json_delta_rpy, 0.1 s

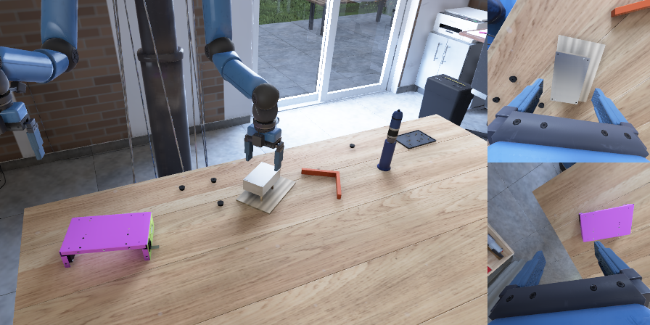R 567 -295 1063, 0 0 -100, 0 100 0, 94. L 393 331 877, 0 0 -100, 63 78 0, 94. Base. Camera 1364 148 1547, -82 10 -56, 12 99 0

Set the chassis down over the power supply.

{"left": {"position": {"x": 0.1, "y": 0.0, "z": 3.3}}}
